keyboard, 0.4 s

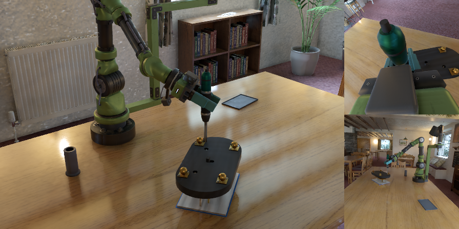R 114 476 1116, 85 45 -29, -33 0 -94, 35. Camera 718, -1 42 91, 100 2 0

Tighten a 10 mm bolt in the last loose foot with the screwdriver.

> a1 r6 w4 x35
